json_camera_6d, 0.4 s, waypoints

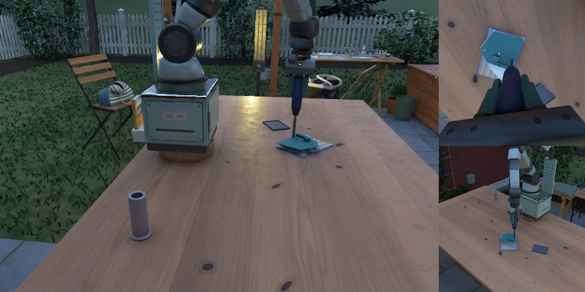R 278 -186 1222, -1 92 38, -94 -14 31, 36. Camera 1241, 0 -93 -38
{"arm": {"position": [0.278, -0.186, 1.222], "rotation": [-0.338, 0.357, -0.871, -0.941, -0.136, 0.309], "gripper": 0.036}}

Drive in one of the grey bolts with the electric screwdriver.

{"arm": {"position": [0.277, -0.180, 1.225], "rotation": [-0.337, 0.356, -0.872, -0.942, -0.135, 0.309], "gripper": 0.020}}
